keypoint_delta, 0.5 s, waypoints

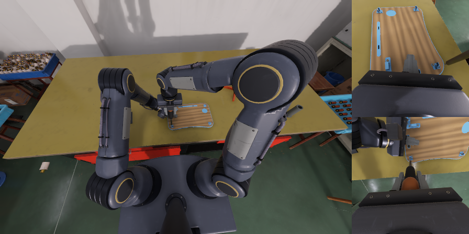R -28 525 343, 0 100 -1, 100 0 9, 34. L -4 692 420, 76 63 -13, -17 0 -99, 0. Base. Camera 718, 0 86 51, 100 0 0

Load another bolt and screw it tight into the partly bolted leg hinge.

R500513499509500501489500499 L500503499498501496500501505 B500500500
